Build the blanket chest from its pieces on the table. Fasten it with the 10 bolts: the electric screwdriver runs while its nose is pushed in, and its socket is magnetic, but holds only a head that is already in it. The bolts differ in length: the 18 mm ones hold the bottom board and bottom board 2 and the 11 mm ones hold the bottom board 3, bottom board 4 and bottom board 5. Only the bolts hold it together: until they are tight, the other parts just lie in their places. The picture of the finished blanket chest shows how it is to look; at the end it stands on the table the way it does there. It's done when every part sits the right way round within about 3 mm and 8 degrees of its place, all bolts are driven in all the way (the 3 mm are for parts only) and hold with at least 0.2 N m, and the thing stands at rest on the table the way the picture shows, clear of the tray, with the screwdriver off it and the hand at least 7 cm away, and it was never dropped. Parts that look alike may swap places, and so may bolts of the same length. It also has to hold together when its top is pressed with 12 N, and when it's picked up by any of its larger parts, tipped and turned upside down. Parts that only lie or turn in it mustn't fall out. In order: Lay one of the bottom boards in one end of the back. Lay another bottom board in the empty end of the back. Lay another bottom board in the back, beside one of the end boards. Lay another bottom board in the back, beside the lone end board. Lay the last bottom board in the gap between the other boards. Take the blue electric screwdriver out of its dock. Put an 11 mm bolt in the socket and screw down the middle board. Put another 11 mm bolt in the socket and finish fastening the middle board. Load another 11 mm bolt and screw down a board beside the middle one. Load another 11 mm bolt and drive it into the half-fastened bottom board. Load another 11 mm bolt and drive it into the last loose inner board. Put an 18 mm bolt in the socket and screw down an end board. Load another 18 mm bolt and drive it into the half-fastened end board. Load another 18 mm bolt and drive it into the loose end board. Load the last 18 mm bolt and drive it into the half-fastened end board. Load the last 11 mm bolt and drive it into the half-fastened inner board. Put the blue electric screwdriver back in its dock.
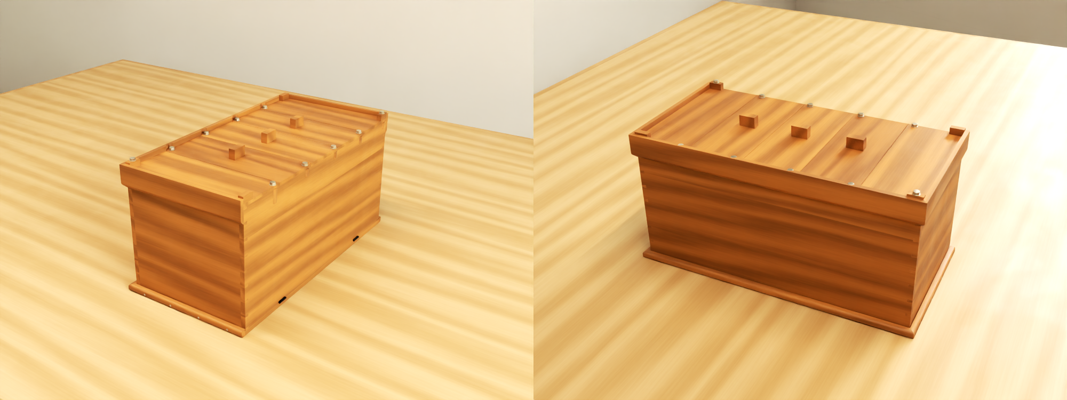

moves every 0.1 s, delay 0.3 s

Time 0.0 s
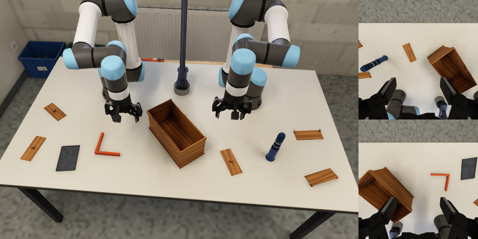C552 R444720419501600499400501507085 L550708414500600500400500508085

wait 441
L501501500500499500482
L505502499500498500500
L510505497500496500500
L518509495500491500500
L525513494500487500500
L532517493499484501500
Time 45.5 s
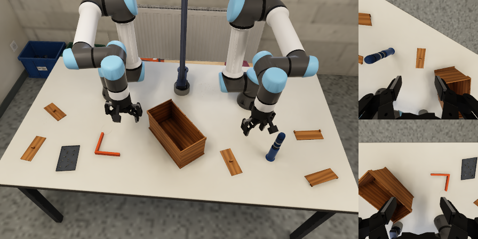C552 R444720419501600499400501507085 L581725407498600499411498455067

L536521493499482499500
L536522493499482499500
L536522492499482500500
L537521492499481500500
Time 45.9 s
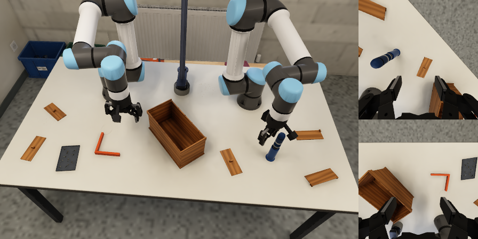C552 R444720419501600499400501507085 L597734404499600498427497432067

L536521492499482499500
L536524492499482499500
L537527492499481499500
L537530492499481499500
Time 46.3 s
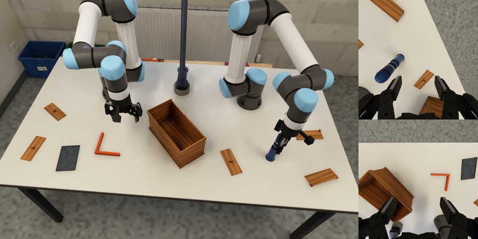C552 R444720419501600499400501507085 L613743400499600496448497415067

L536533492499482499500
L536532490499482499500
L535530490499482499500
L536532493499482499500
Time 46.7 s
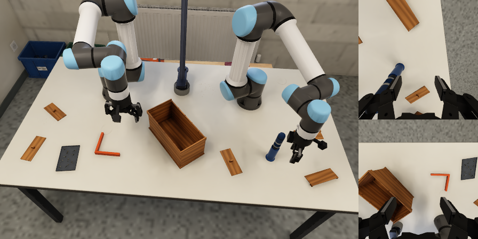C552 R444720419501600499400501507085 L629756397501600496474496403068

L535533494499482499500
L535534493499482499500
L535533492499482499500
L531529492499484499500
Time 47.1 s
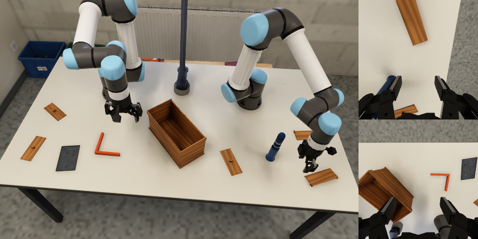C552 R444720419501600499400501507085 L643768394502600496498496400067

L524522494499487499500
L515514496499492499500
L508508497500495499500
L504503498500498499500
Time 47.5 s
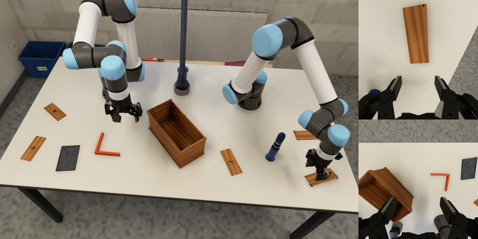C552 R444720419501600499400501507085 L658782391504600496526495403067

hold
hold
hold
hold
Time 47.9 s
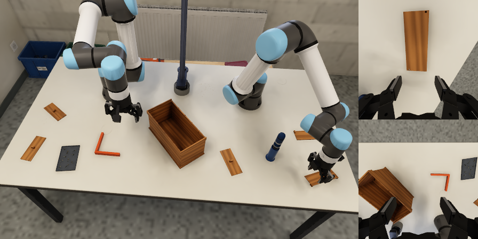C552 R444720419501600499400501507085 L660784390505600496530495405067

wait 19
L500503500
L499508500
L499515500
L498522500
L498525500
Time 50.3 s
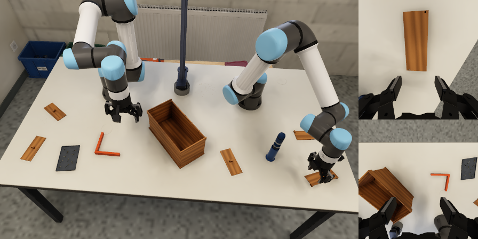C552 R444720419501600499400501507085 L660785390505600496529495405067

L498520500
L499513500
L500509500
L500506500
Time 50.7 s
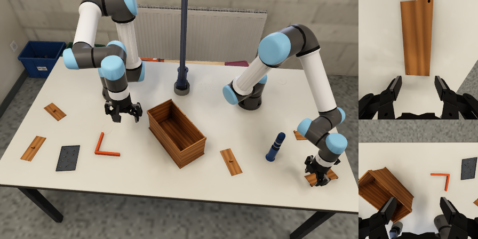C552 R444720419501600499400501507085 L660794390505600496529495405067

L500503500
L500502500
L501503500
L501503500
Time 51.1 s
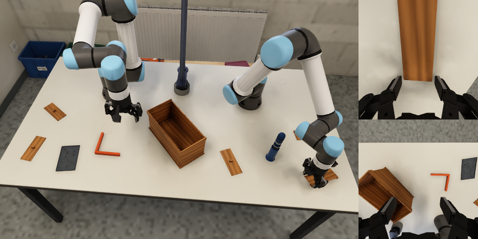C552 R444720419501600499400501507085 L659798390505600496529495405068

L500503501
L499502501
L499502500
hold
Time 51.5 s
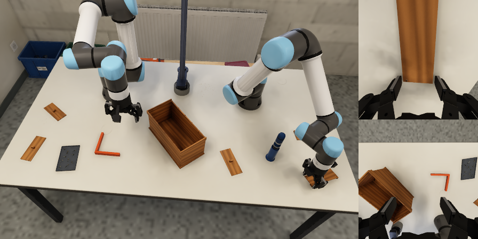C552 R444720419501600499400501507085 L660799390505600496529495405068

hold
L500501500
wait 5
L500499500
L500498500
hold
hold
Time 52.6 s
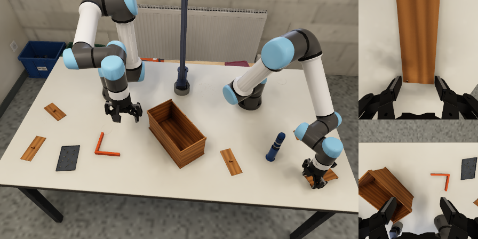C552 R444720419501600499400501507085 L659800390505600496529495405068

L500500500500500500494
hold
hold
hold
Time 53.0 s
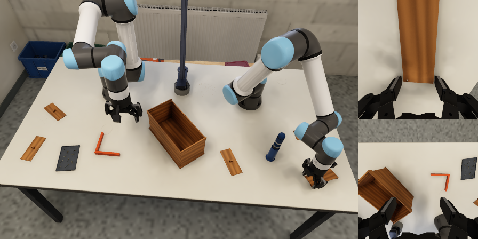C552 R444720419501600499400501507085 L659799390505600496529495405067

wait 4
L500501500
L500502500
hold
hold
hold
L499502500500500500490
